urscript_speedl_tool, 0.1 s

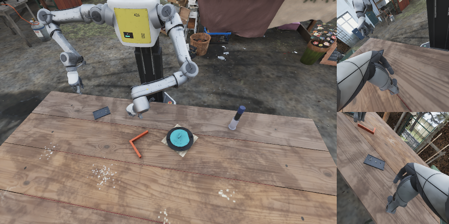R -653 767 831, 1 100 0, 19 0 -98, 27, tips 15 21 122, 17 81 124, 7 47 80, -11 44 71. L -225 800 618, 4 100 6, 82 0 -57, 6, tips 17 -35 122, 18 -67 124, 7 -47 80, -11 -43 71. Base. Camera 870, -2 78 63, 100 2 0

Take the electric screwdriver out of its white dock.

speedl(in_tool([0.000, 0.000, 0.000, 0.00, 0.00, 0.00]), a=5) # right
rq_move(188) # right
set_thumb([0.000, 0.000, 0.000]) # right
set_index([0.000, 0.000, 0.000]) # right
set_middle([0.000, 0.000, 0.000]) # right
set_ring([0.000, 0.000, 0.000]) # right
speedl(in_tool([0.000, 0.000, 0.000, 0.00, 0.00, 0.00]), a=5) # left
rq_move(197) # left
set_thumb([-0.030, 0.130, 0.080]) # left
set_index([-0.010, -0.180, 0.030]) # left
set_middle([-0.010, -0.050, 0.119]) # left
set_ring([-0.010, 0.003, 0.067]) # left
set_base([0.000, 0.000, 0.00])
